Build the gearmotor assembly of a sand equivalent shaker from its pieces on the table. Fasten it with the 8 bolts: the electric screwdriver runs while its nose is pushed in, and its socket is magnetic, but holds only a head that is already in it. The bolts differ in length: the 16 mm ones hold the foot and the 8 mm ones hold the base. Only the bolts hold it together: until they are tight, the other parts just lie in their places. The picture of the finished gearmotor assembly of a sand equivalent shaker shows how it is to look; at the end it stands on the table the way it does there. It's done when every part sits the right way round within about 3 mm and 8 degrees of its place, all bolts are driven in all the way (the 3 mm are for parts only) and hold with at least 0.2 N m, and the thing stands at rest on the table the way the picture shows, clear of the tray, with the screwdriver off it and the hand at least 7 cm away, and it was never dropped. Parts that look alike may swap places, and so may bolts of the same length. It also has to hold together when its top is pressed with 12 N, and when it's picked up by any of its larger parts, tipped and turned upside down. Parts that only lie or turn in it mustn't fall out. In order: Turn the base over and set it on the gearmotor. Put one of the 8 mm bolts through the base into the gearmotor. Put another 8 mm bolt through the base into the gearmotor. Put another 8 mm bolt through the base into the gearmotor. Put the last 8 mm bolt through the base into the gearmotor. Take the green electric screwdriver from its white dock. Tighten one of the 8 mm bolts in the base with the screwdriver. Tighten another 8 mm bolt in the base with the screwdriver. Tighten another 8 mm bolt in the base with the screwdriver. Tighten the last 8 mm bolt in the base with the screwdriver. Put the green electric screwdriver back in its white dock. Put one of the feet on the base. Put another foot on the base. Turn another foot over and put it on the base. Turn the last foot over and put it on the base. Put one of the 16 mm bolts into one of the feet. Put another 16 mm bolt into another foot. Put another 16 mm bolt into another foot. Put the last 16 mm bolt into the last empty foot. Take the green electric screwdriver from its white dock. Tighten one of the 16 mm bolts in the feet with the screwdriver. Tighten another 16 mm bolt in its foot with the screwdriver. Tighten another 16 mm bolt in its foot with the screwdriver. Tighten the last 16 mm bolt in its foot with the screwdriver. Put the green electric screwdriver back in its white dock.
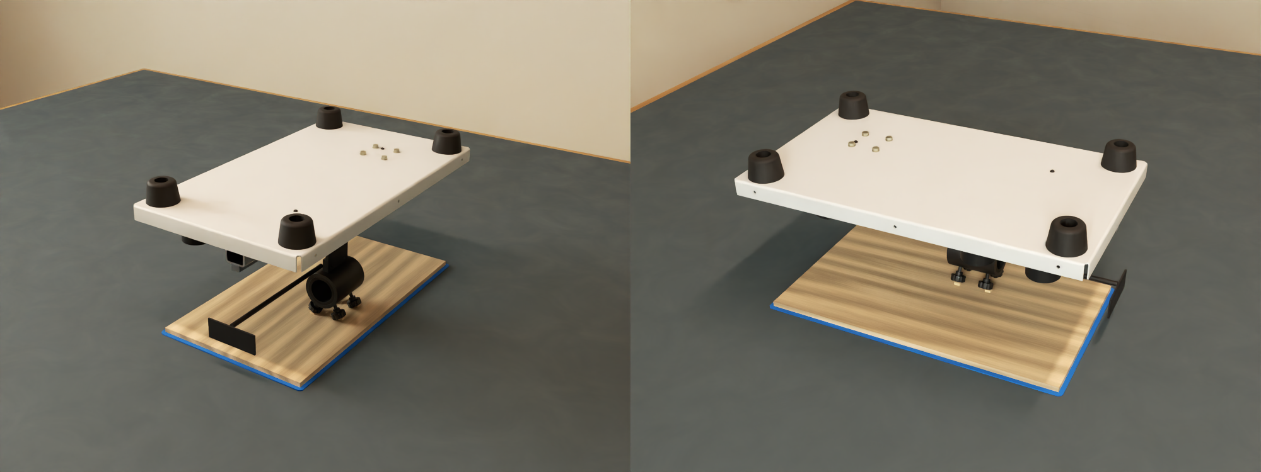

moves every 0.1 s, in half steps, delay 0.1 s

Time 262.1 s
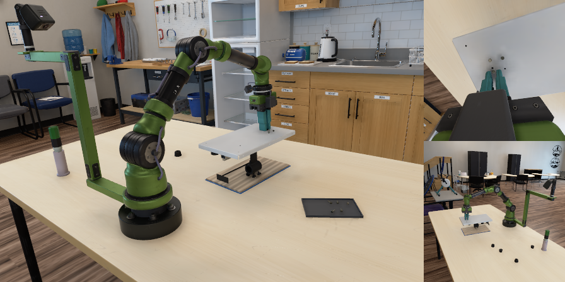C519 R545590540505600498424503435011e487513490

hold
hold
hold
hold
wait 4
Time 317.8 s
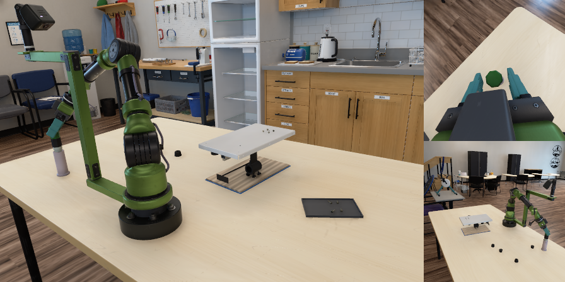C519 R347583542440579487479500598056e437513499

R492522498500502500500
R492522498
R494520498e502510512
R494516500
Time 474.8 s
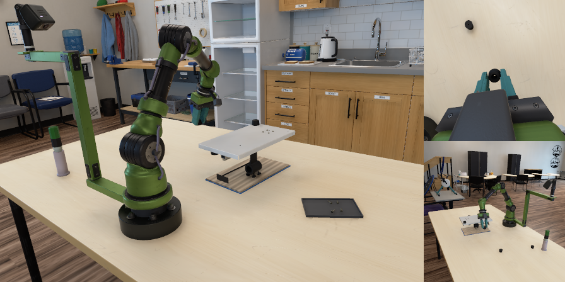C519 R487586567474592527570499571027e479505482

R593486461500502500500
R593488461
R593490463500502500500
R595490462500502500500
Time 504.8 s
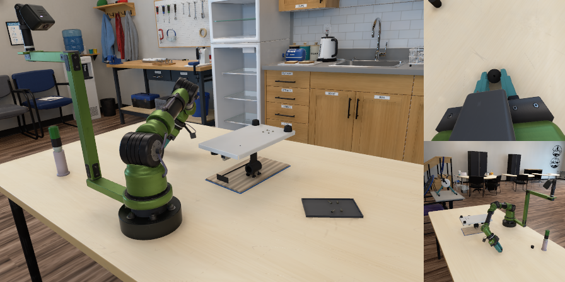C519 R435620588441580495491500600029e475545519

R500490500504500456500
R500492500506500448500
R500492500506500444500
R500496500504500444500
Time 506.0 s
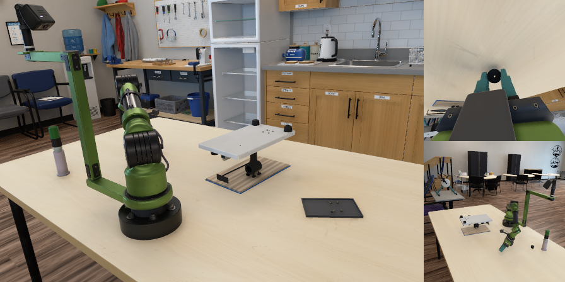C519 R435620588555584505491500600029e428543517

R500506502503500472514e474538505
R500504500501500486507
hold
hold
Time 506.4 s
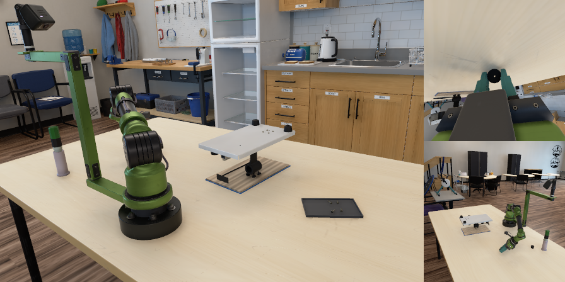C519 R435622588566575506491500600029e424548518

hold
hold
hold
R500500500498500506500
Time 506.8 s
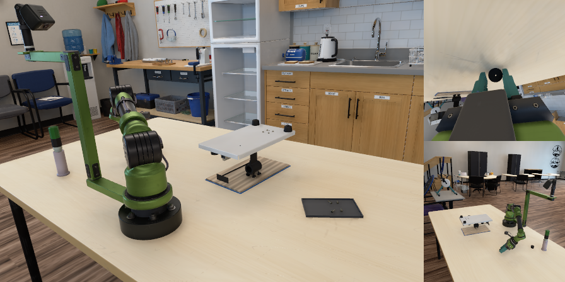C519 R435622588566575506491500600036e425548518

R500500500499500516500e532480507
R502500502497500530500
R502500502496500544500
R502502500494500550500
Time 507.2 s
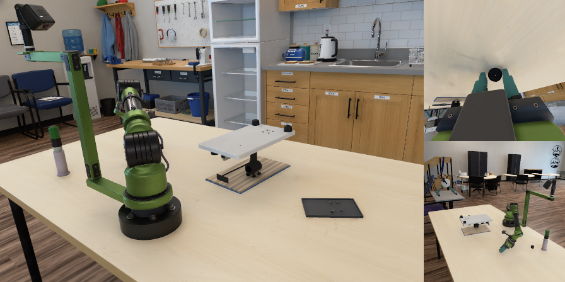C519 R435621588548588504491500600036e435541519

R500502498494500552500
R500502498496500554500
R500502500496500556500
R498502500494500554500
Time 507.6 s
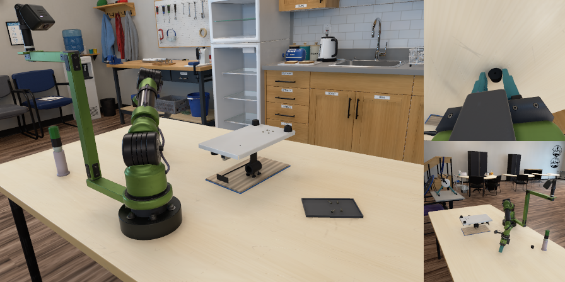C519 R435621588509600501491500600036e453536519

R500502500494500554500
R500502500496500554500
R500500500496500554500
R502500500494500554500
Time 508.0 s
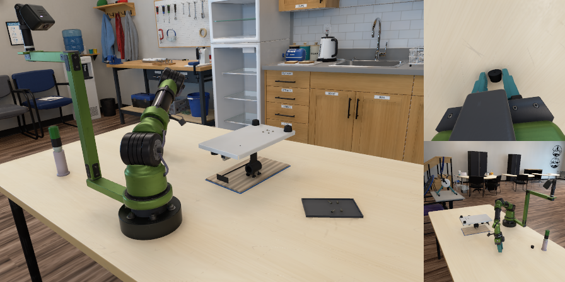C519 R435621588468595497491500600036e470540519

R504502500494500552500
R504502498496500544500
R504502500497500534500
R504500500499500520500
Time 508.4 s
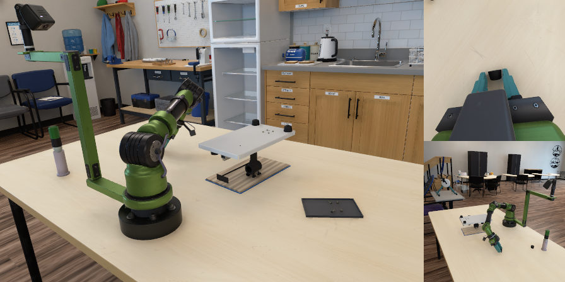C519 R436621589439579495491500600036e482550519

R502500500500500508500
R500500500500500502500
hold
hold
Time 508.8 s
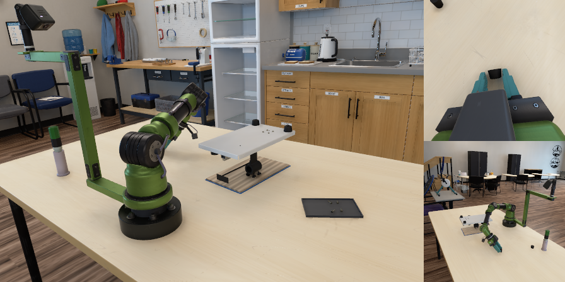C519 R436621588436576495491500600036e483552519

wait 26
R500500502
R502502504500502500496
hold
hold
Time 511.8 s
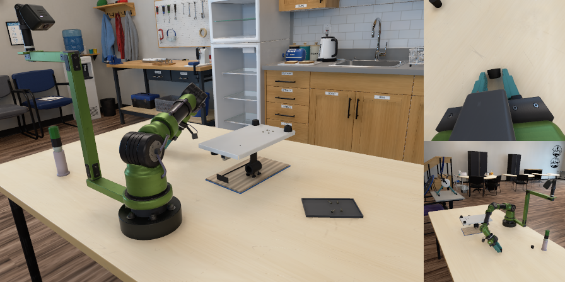C519 R436621589436576495492500600036e483552519

hold
R500500500500500500496
hold
R500500500500500500496
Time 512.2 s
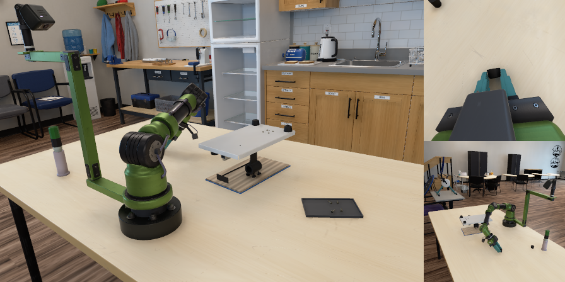C519 R436621589436576495492500600028e483552519

hold
R500500500500500500496
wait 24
R500494500
R500484500
R508468492496502496500
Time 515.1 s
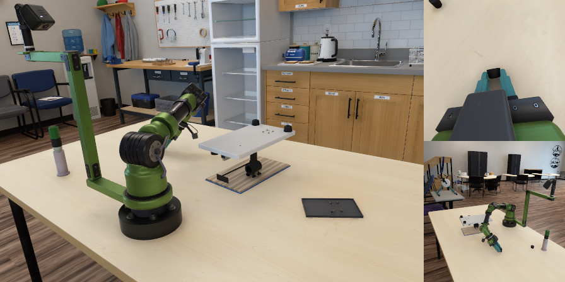C519 R436620589436576495492500600027e483551518

R519454477490506488500
R536450459481510481500
R552452440471514473500
R561456428467516467500
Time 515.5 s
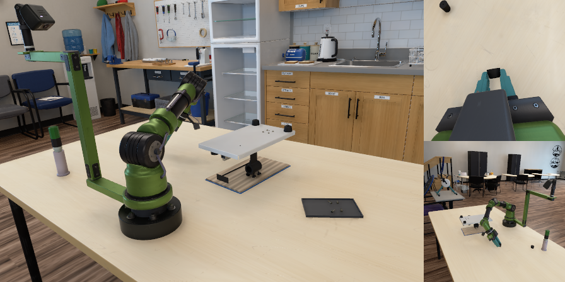C519 R444610581446583489500514599027e483538513

R567458421467518465500
R567460419469520465500
R567460417469520465500
R565460418471520465500
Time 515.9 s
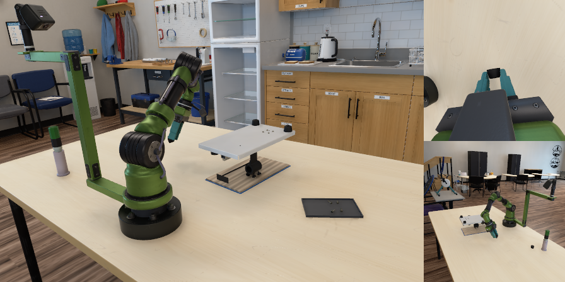C519 R458601563466591475521533592027e481523504

R563460418473520467500
R561458418473520469500
R561456418475522471500
R561456416475522471500
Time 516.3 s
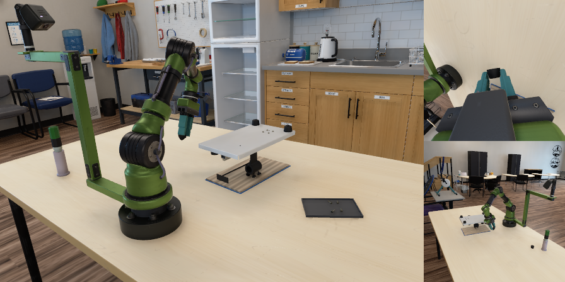C519 R472592545483591462544542579027e477512495

R561458416475520469500
R561460416477520469500
R563464414477520469500
R565468414475520467500
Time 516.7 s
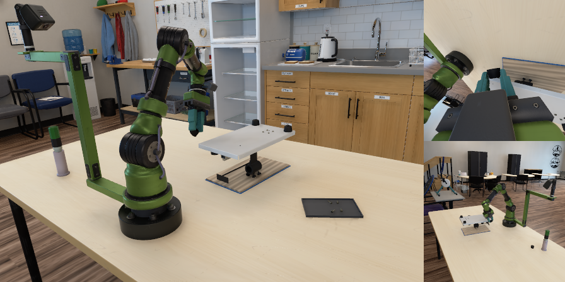C519 R486584527496585448565542563027e474505485

R565472416475518463500
R565476416476516459500
R567482413476516457500
R569488413476516457500
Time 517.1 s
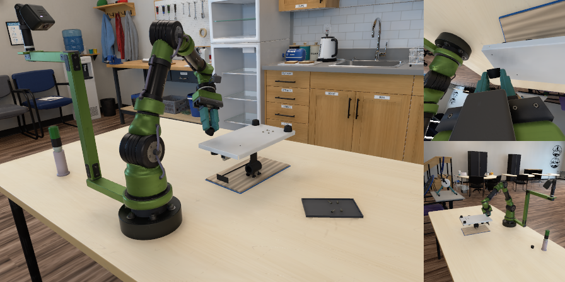C519 R500579508512574434584529547027e471501480

R569494415478514455500
R565504424480510455500
R558516434483508461500
R542524452487504470500
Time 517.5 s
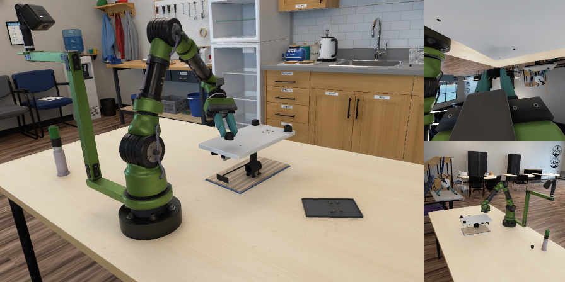C519 R514580491526557422593506536027e471501478

R525528475493502484500
R512526492498500494500
R504520496500500498500
R500512498
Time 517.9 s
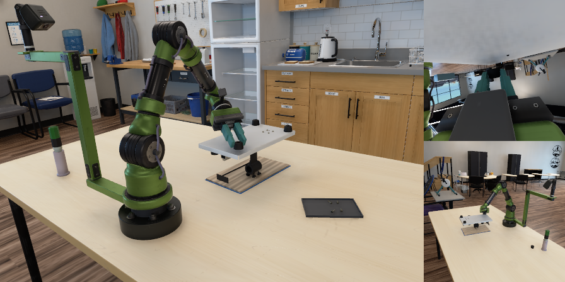C519 R518585487530552420594500535027e474503481

R500506500
hold
hold
hold
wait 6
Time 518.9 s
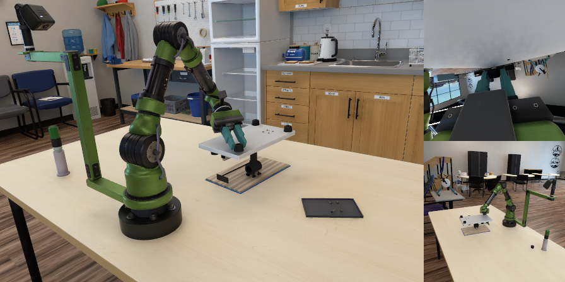C519 R518586487530552420594500535027e474503481

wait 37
R500500500498500498500
R498500502494500498500
R498502502494500498500
R500504502
R500508500
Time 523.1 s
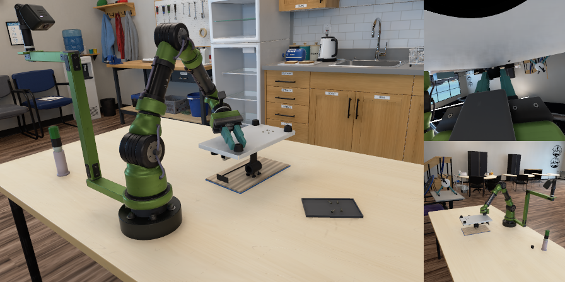C519 R518586487530549418594500535027e475504483

R500508500
R500506500
hold
hold
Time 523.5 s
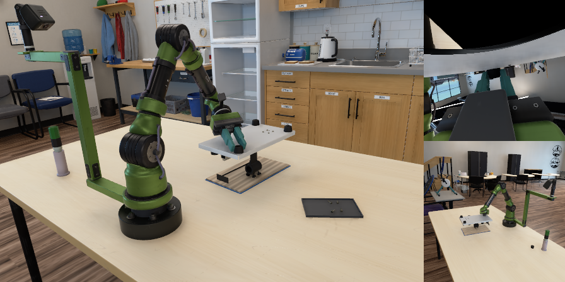C519 R518587487530549418594500535027e475504484

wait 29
R500500500500500500515
R500500500500500500513
hold
hold
hold
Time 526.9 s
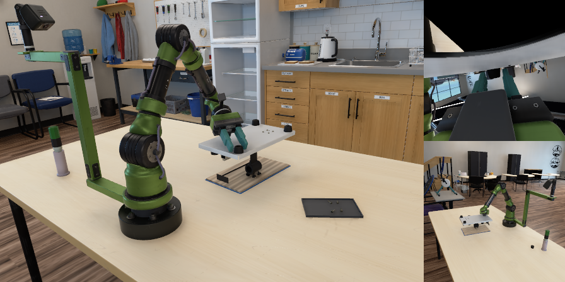C519 R518587487530549418594500535040e475504484

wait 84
R500498500
R500488500
R496474502
R484462505502500498500
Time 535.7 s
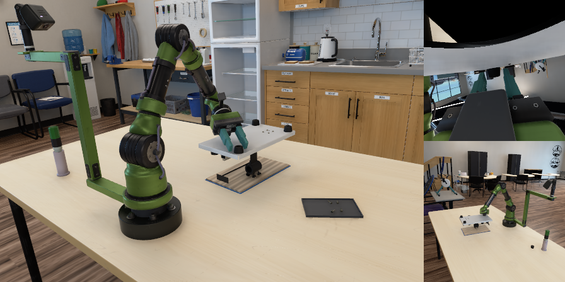C519 R518585487530549418594500535040e474503483

R466458509504502496500
R439474520506506494500
R415492529510508492500
R405504532512510490500
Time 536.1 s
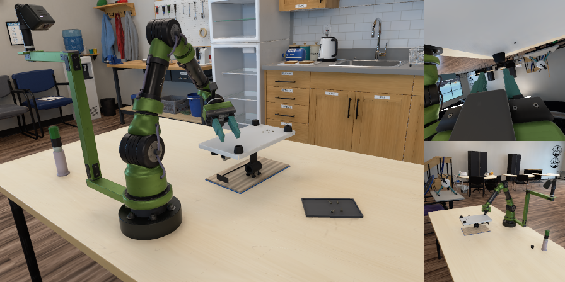C519 R507579491530551420595495532040e468500479

R405510534512510492500
R403514534510510494500
R403518536510510496500
R403520538512512498500
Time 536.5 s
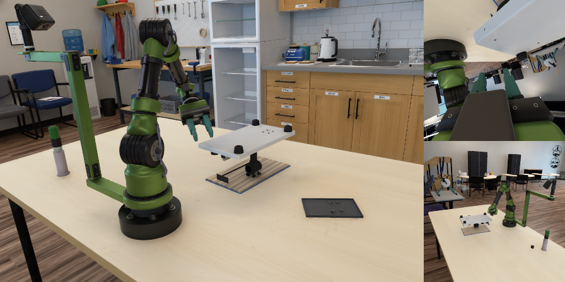C519 R486581498528556422596487525040e463501482

R403522538512512500500
R403524540512512502500
R403526540512512504504
R405526542512512506500e493518532
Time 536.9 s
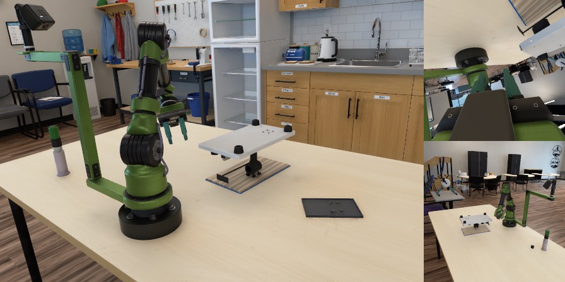C519 R465585506522562425598484515040e460504488

R408526543512512506500
R408526543510512508497
R408526543510510508500
R408526545510510508500
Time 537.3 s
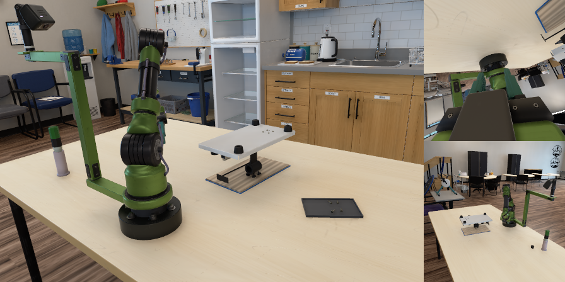C519 R444591515513568428599488506043e457509496

R408526545508512508500
R406526546508512508500
R406524546508510506500
R406524546506510506500
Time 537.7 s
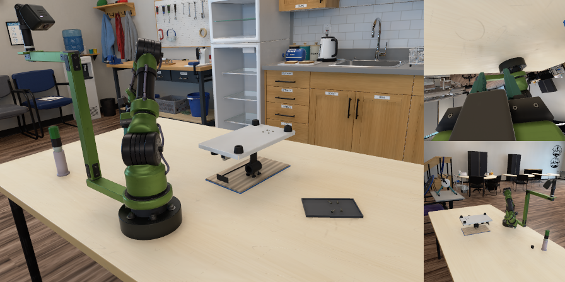C519 R423596525504573432600492498041e450516505

R408524545506510506500
R408524543506508506500
R405524542506508506500
R405526542504510506500
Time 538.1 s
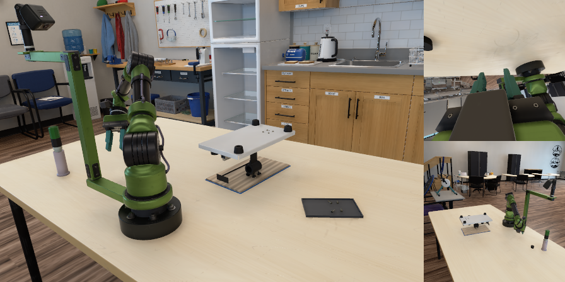C519 R403601534498575434600496491041e441527513

R408528543504510504500
R410536543504508504500
R417542539504506504500e447594524
R439546528502506502500
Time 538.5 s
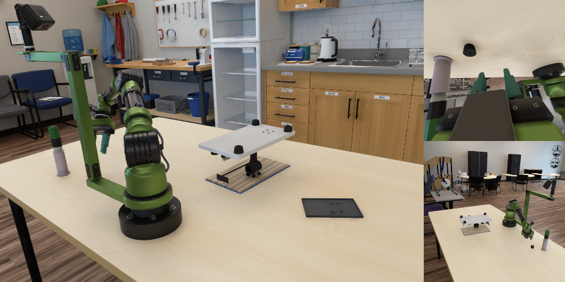C519 R382607543492576436599499486041e428545518

R463546519502504502500e478570513
R484538511502502502500
R498526506
R500514502
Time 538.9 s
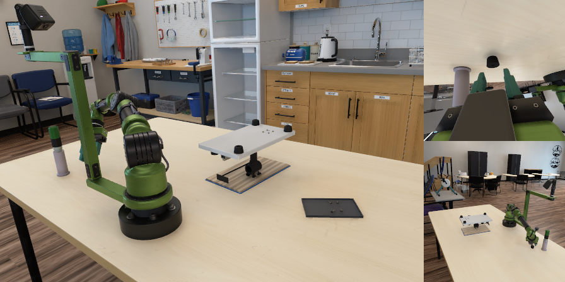C519 R375615546490577436599500483041e425556520

hold
hold
hold
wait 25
R500506500
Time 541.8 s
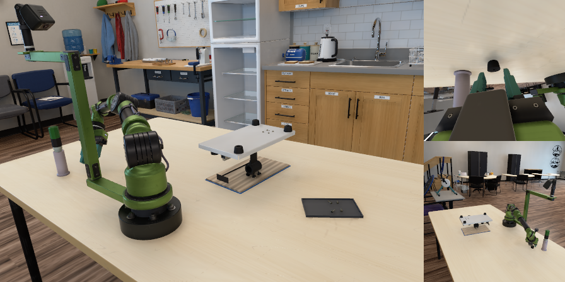C519 R375617546489577437599500483041e425556520

R500514500
R500518500
R500518502
R500518502
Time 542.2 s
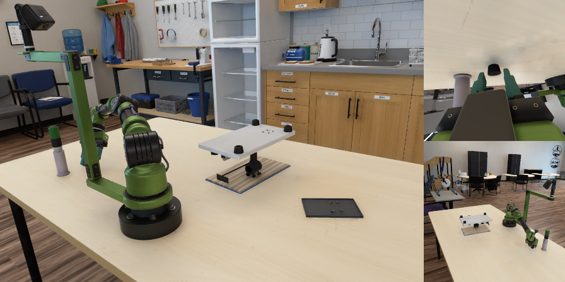C519 R375620546489577437599500483041e425558520

R500516500
hold
R500502500
R500500500500500500460
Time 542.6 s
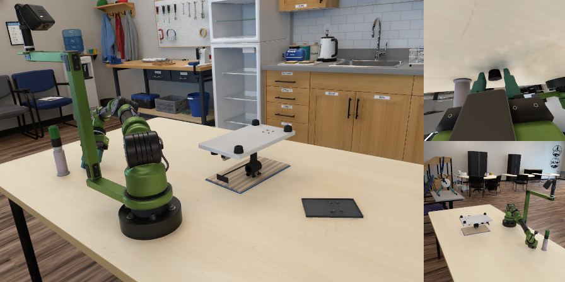C519 R375622546489577437599500483041e424559521

hold
hold
hold
hold
hold
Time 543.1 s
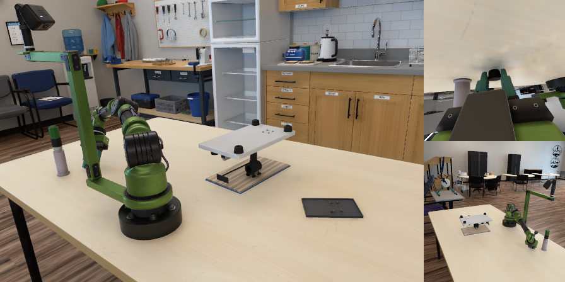C519 R375622546489577437599500483029e424559521

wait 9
R500498500502500500500
R502494500508500498500
R502490500516500497500
R500490500526500497500
R498490500536500495500
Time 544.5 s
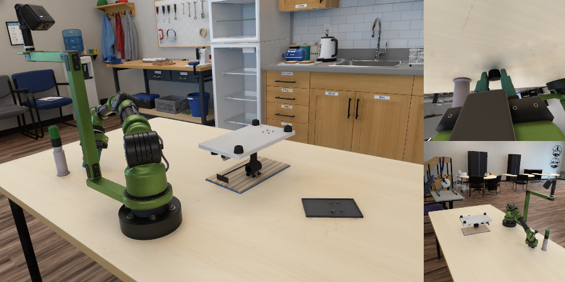C519 R376621546491582444599500483029e428549520

R500492500544500492500
R500492500548500492500
R500496502550500492500e511422462
R500498502552500492500e509436464
